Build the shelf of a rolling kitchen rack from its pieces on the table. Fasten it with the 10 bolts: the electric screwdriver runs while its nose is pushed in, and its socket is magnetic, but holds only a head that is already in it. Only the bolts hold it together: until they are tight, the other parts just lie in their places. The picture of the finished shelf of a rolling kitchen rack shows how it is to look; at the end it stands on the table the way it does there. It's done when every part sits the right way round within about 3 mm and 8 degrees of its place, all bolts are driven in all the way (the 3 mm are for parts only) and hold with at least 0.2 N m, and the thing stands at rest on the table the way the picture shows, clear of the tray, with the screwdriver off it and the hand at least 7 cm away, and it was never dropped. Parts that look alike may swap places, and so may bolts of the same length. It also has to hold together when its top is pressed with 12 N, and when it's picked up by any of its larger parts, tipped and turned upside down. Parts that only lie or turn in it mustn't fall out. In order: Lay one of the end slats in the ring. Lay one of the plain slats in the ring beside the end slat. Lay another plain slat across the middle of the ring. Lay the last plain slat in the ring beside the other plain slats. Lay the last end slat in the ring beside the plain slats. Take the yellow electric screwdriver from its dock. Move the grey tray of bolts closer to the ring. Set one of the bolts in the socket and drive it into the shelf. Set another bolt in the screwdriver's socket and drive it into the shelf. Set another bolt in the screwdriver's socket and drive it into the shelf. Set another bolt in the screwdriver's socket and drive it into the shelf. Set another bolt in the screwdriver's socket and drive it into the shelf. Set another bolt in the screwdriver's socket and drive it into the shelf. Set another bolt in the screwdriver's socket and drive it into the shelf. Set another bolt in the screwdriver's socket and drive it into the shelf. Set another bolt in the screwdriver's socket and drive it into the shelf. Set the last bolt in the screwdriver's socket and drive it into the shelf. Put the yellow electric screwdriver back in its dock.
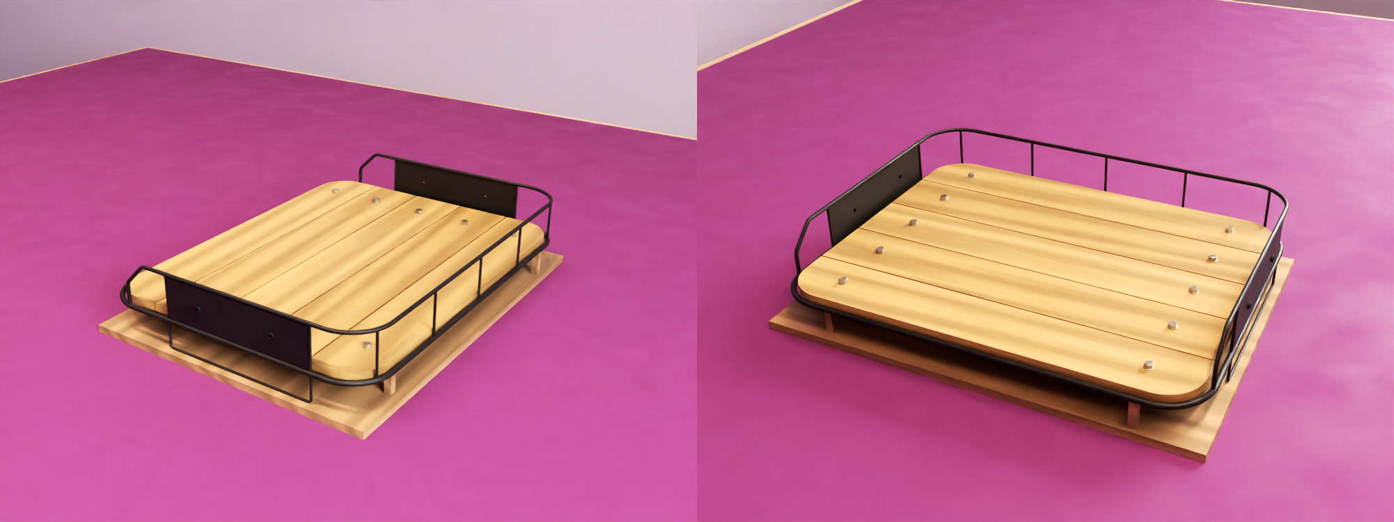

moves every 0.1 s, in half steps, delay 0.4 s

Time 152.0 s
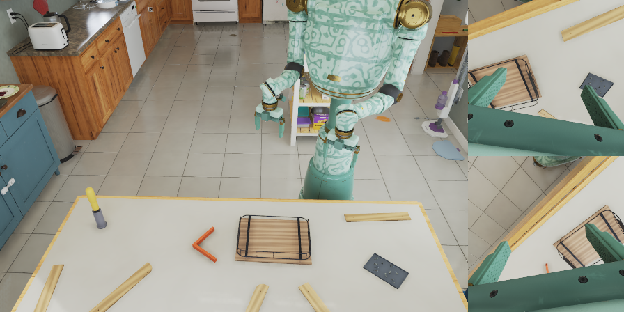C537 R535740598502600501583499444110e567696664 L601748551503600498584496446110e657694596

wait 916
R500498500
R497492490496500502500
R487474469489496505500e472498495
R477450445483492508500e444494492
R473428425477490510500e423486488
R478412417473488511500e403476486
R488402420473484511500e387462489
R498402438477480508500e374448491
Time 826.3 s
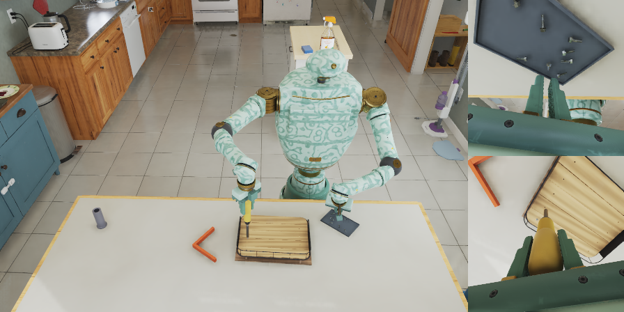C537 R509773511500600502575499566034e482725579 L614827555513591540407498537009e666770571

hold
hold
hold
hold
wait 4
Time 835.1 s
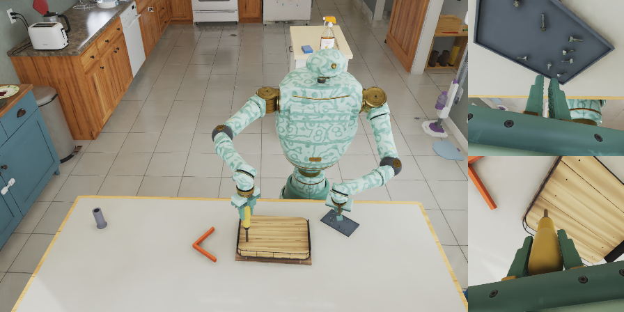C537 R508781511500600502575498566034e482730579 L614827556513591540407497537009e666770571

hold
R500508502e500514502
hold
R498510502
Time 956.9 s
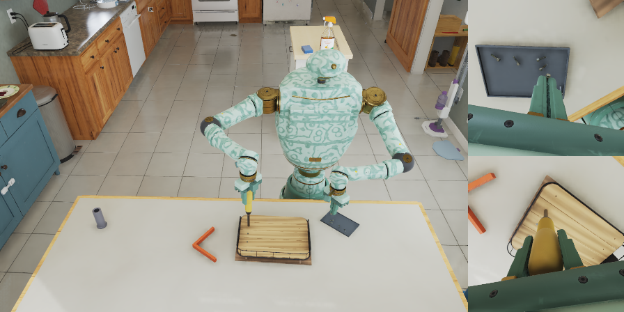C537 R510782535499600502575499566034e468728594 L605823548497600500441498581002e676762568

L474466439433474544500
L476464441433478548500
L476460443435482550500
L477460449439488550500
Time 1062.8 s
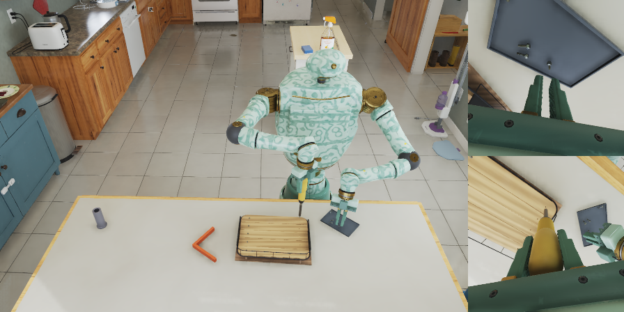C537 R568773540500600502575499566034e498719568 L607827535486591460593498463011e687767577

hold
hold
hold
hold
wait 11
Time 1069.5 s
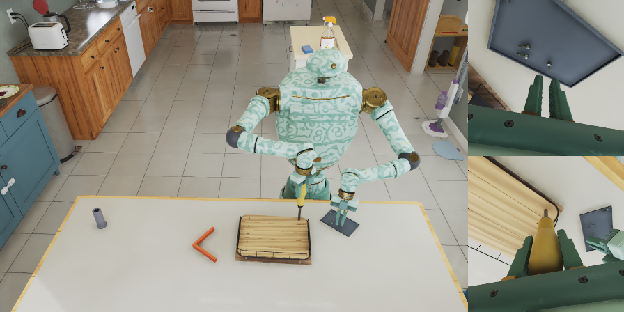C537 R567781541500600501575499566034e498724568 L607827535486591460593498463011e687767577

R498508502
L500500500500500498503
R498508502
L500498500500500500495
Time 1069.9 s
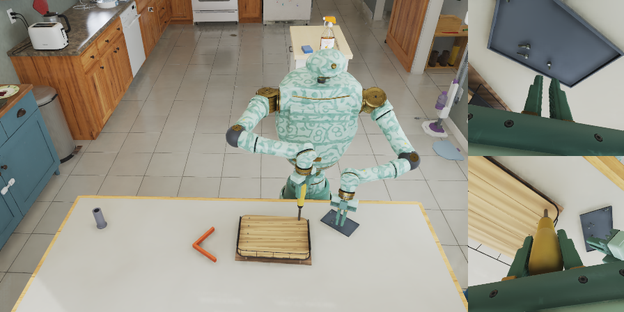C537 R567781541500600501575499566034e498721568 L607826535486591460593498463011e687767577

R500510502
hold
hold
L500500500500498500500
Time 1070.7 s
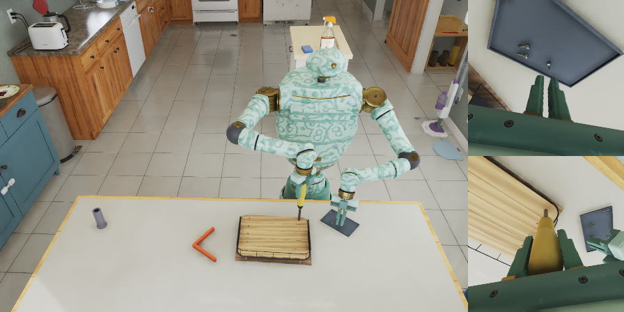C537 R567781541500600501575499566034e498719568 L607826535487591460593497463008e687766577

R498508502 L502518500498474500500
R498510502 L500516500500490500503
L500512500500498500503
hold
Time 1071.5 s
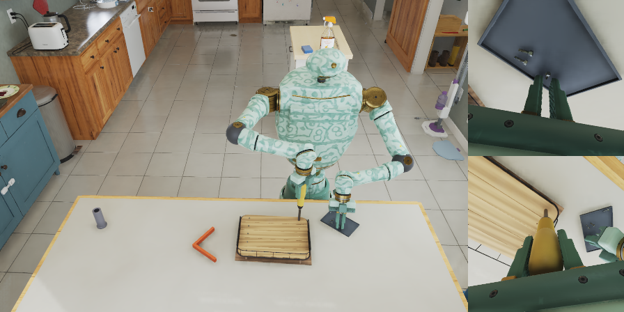C537 R567781541500600501575499566034e498720568 L608832534497590457599497488011e682772579

L501506514547500493500
L501504510535500495500
L501502508518500498500
L500500504506500499500
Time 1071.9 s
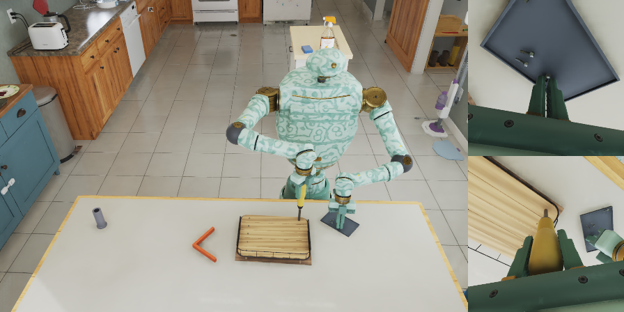C537 R567782541500600501575499566034e498720568 L608832535499594467599496488004e679770576

hold
R498510502
hold
hold
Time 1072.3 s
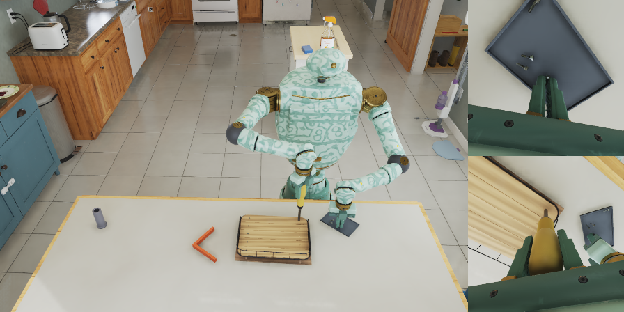C537 R567782541500600501575499566034e498720568 L609833539504600498599496486004e674767572

hold
hold
hold
L500500500500500500497
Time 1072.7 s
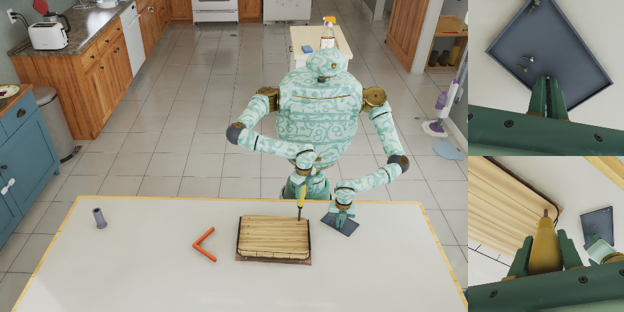C537 R567782541500600501575499566034e498720568 L609833539504600499599496486004e674767571

hold
hold
R498510502
L500496500
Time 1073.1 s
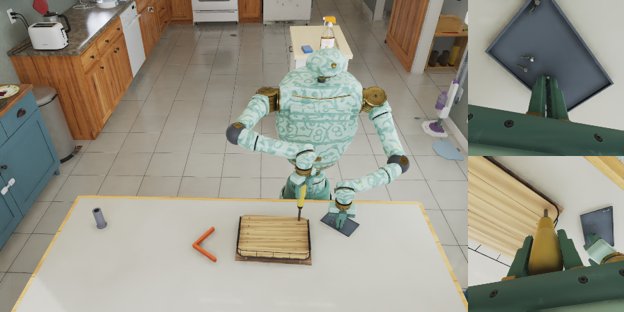C537 R567782541500600501575499566034e498720568 L609833539504600498599496486004e674767571

L500488498
L500478498500500500504
L502468500
L502464500502500500500
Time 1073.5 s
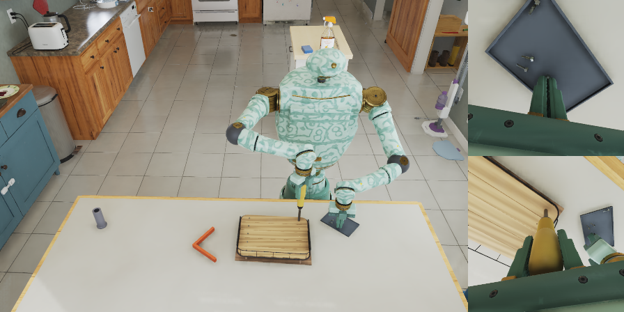C537 R567782541500600501575499566034e498720568 L609833539504600499599496486002e674767571

L500472500
L498482500
hold
hold
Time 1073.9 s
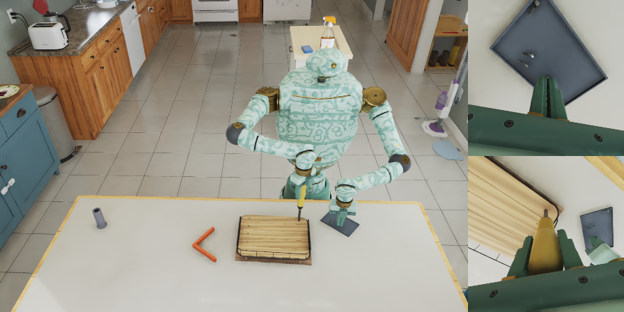C537 R567782541500600501574499567034e498720568 L609828539504600498599496486002e675765570

hold
hold
hold
hold
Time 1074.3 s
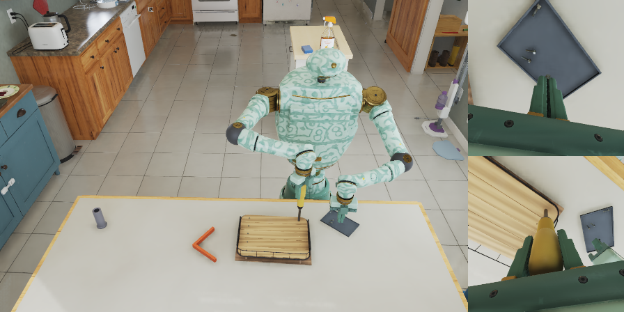C537 R567782541500600501575499566034e498720568 L609824539504600499599496486002e675763569

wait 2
L500500500500502500500
L496498498496512502500
L495496493488526503500
L489494487478546502500
L484490482470564503500
L482488480464574498500
L482486480458578494500
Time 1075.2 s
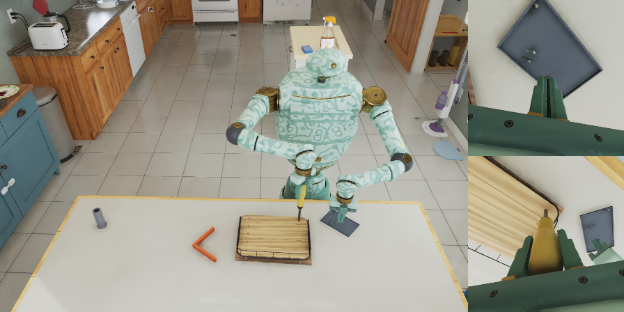C537 R567782541500600501575499566034e498720568 L608824538503600496598496480002e675763569

L482488480457578490500
L484488480455576483500
L484486480454572477500e515490495
L482484480452570473500
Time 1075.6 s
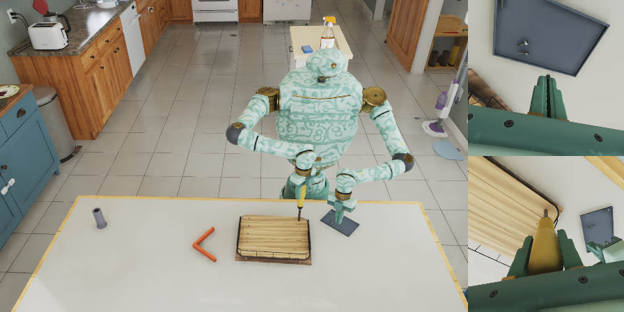C537 R567782541500600501575499566034e498720568 L606822534495596472576486437002e678765571

L482484478451566469500
L484484478449564465500
L486484481448560461500
L484482480446556456500
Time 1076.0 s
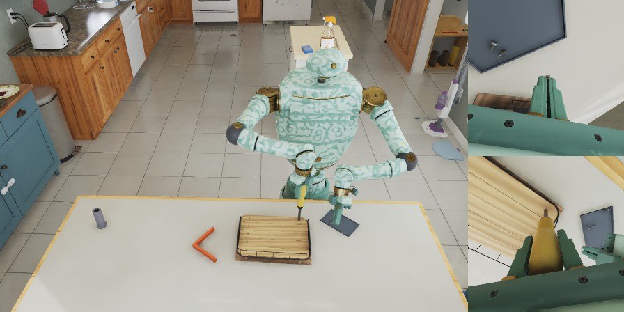C537 R567782541500600501575499566034e498720568 L603819529485583447527451417002e682764572

L482480482444550452500e486480481
L482480482443546448500
L482482482443542446500
L483482484441536444500
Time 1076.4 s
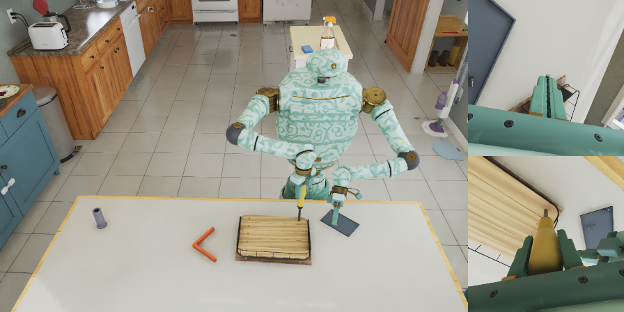C537 R567782541500600501575499566034e498720568 L600815523475564427472423443002e683761570

L485482486441530442500
L483480484440524440500e460488482
L485480486444518440500
L487480489447514444500
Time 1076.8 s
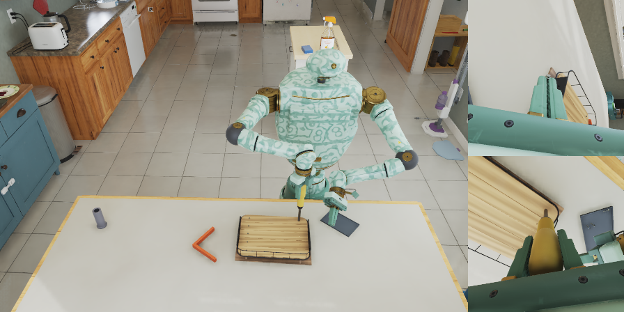C537 R567782541500600501575499566034e498720568 L596810517468540414428430494002e678757566

L491488491460508458500
L495492493475502473500
L496494498489500489500
hold
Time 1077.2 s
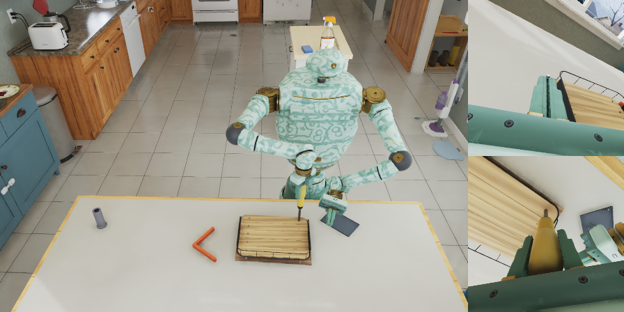C537 R567782541500600501575499566034e498720568 L592804514465515407408476531002e670755562

L500500500500500500500
hold
hold
hold
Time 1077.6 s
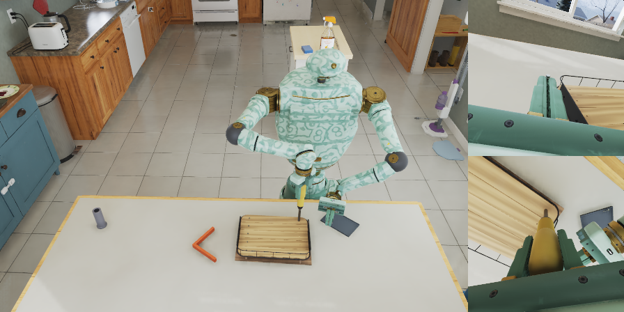C537 R567782541500600501575499566034e498720568 L591801513465505407407498535002e666756562

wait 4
R500500502
R502490502
R502476502500500500500
R502458500
R502430502
R504412502
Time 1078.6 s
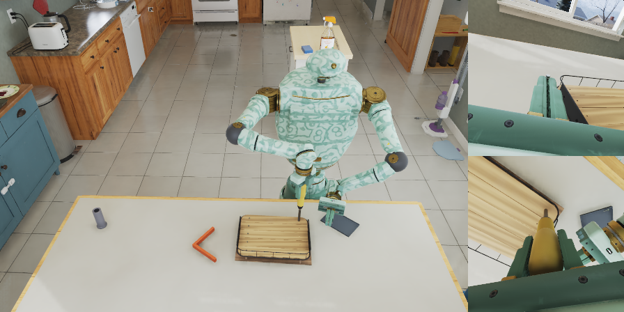C537 R567781541500600501575499566034e498720568 L591801513465506407406498535002e666756562

R510404499
R517408492
R533428473
R553450453
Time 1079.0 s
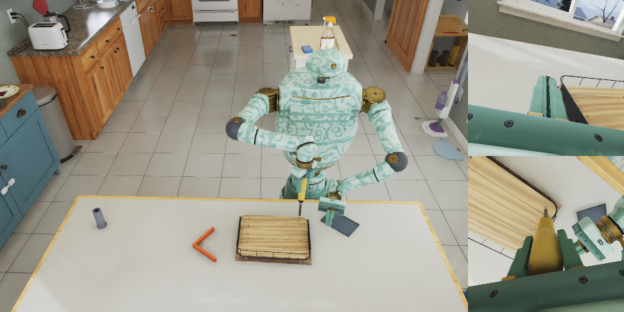C537 R567770541500600501575499566034e498714568 L591801512465506407406498535002e666756562

R566474438
R573490433
R571496437
R562494442498500500500
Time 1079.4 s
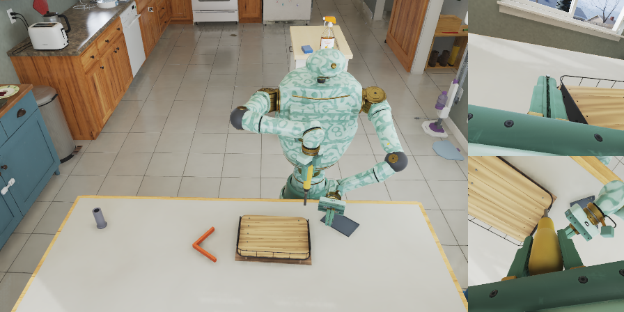C537 R571754538500600502575499566034e503701568 L591801513465505407406498535002e666756562

R544496458
R527498475
R511498487
hold
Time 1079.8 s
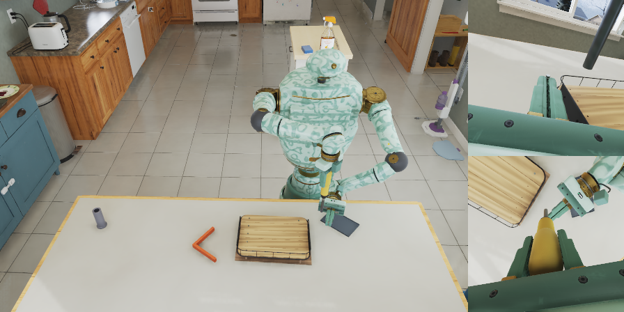C537 R588751523500600503575498566034e523701563 L591801512465506407406498535002e666756562

hold
R500498502
hold
hold
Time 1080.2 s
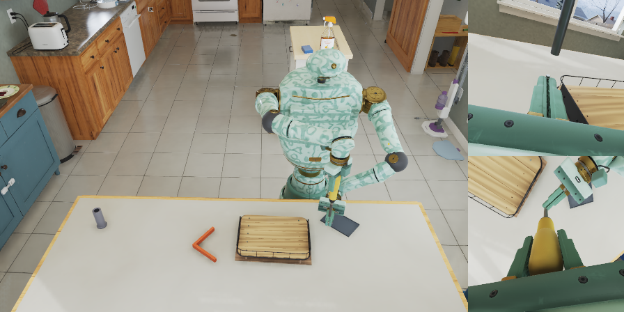C537 R593750517500600502575499566034e534702562 L591801512465506407406498535002e666756562

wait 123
R500500502
R500506502
R500508500
R500508500
R500508502
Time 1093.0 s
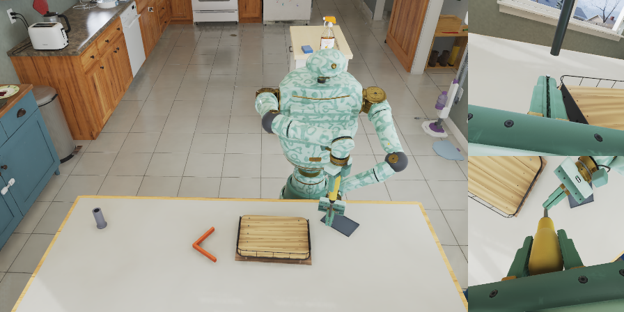C537 R593751517500600502575499566034e534703562 L591801512465506407406498535002e666756562

R498508502
R498508500
R500508500
R502506502
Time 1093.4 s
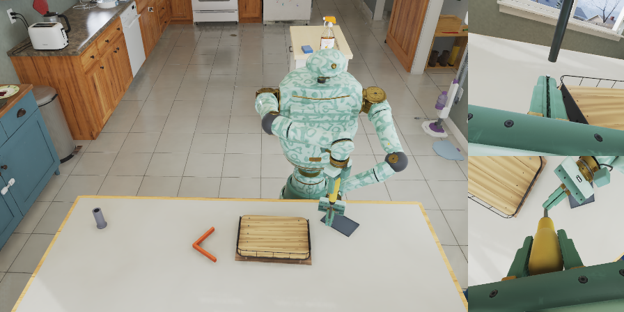C537 R594753517500600502575499566034e534704561 L591802512465506407406498535002e666756562

R500506502
R498508502
R500508500 L500498500
R500508500
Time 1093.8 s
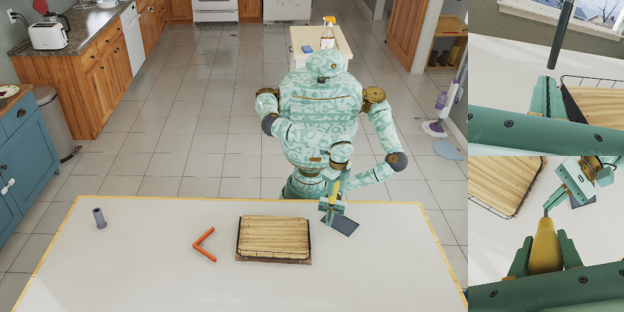C537 R593756517500600502575499566034e534705561 L591802512465506407406498535002e666756562

R500508502
R500508502
R500508502
hold
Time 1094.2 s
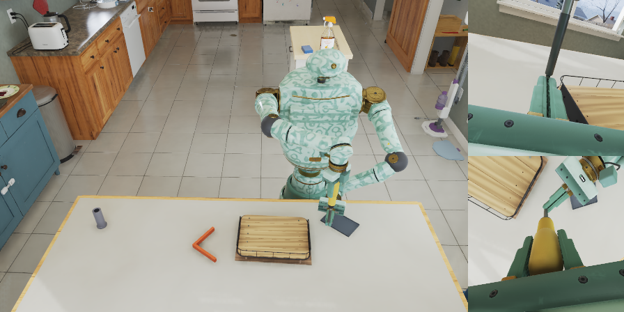C537 R593758517500600502575499566034e534707561 L591801512465506407407498535002e666756562

R500504502
hold
R500506502
hold
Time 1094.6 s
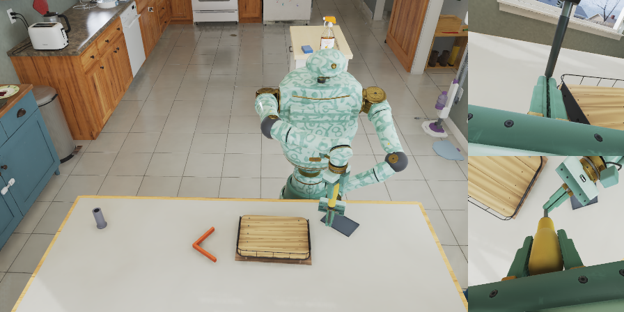C537 R593759517500600502575499566034e533708561 L591802512465507407406498535002e666756562

R500506502 L500494502
hold
R500506502
hold
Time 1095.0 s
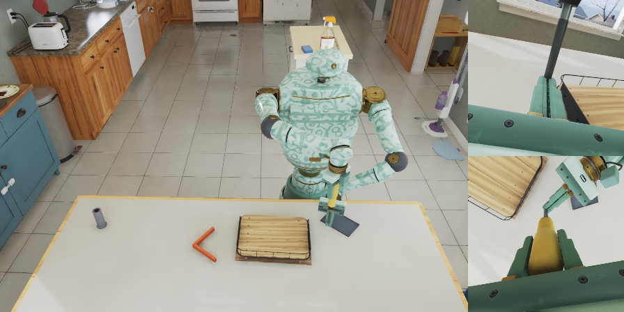C537 R593759517500600502575499566034e533708561 L591802512464506407407498535001e666756562

R500506502
R500506502 L500494500498500500504
hold
R500502502
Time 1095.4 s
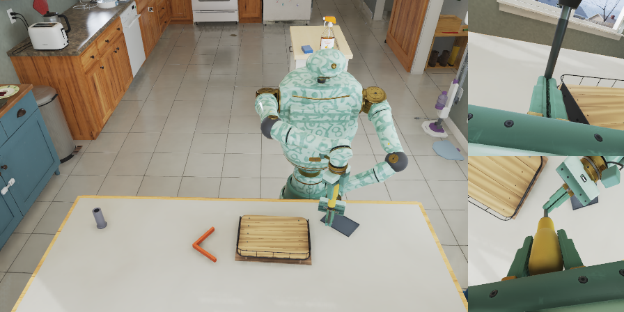C537 R593760517500600502575499566034e533708561 L591802512464506407407498535002e666756562

R500496502 L500494502498500502500
hold
hold
R500502502
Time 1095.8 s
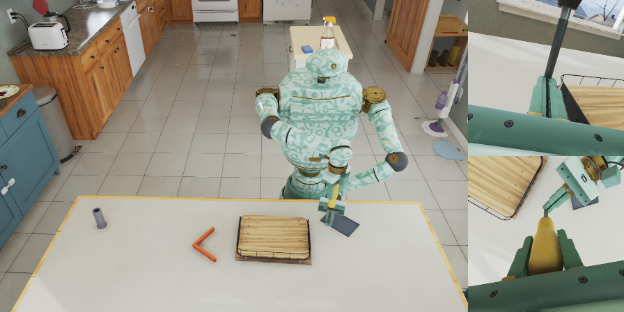C537 R593760517500600501575499566034e533708561 L591802512464507407407498536003e666755561

hold
Re500524496
hold
hold
hold
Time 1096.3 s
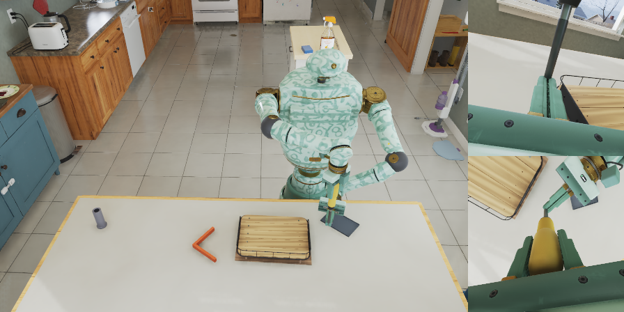C537 R593759517500600502575499566034e533708561 L591802512464506407407498536001e666756562

hold
hold
hold
hold
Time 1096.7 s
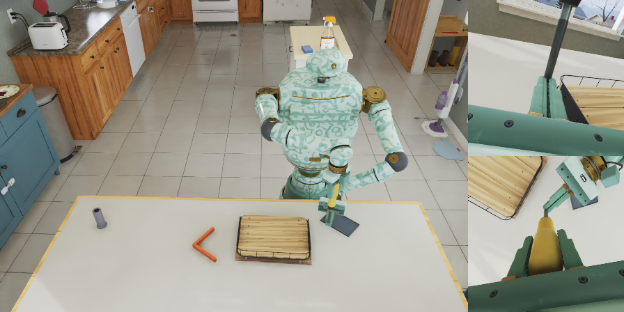C537 R593759517500600502575499566034e533711560 L591802512464506407407498536001e666756562

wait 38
L500498502498500500514
hold
hold
hold
hold
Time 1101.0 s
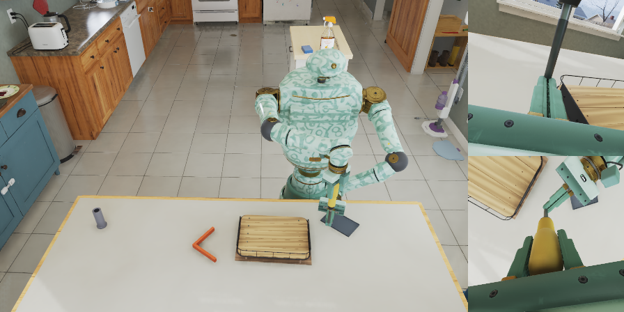C537 R593759517500600502575499566034e533711560 L591802512464506407407498536001e666756562

R500488502 L505500511
R498478504 L508502521504500500500
R485474511 L513508533522500496500e520486496
R468476519 L518518542545498492500
R445490527 L516526538563496488500e528450485
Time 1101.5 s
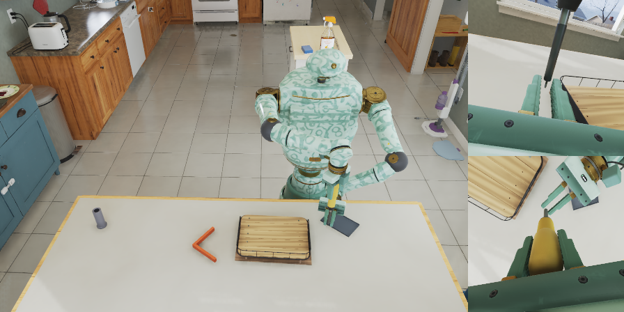C537 R593760517500600502575499566034e533711560 L591801512464505407407498536015e666756562

R430508533 L513532531576496485500
R422518538 L509532531582492484500
R420522540 L509530533584488486500e492426475
R434530534 L510526537583482490500
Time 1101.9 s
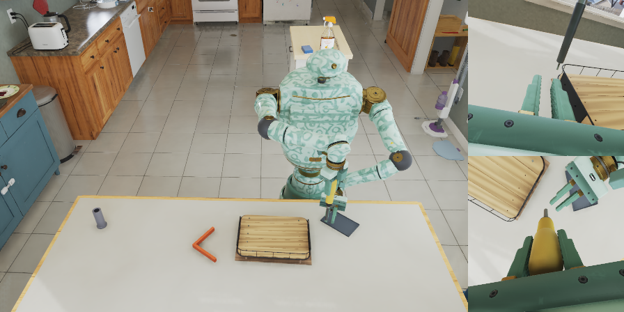C537 R591756518500600501575499566034e528708561 L593803518465517408406495535015e671753561

R454540522 L512522539581470494500
R475544512 L512518539570456499500
R491542505 L511514535560442502503
R498534504 L509512529546430505500
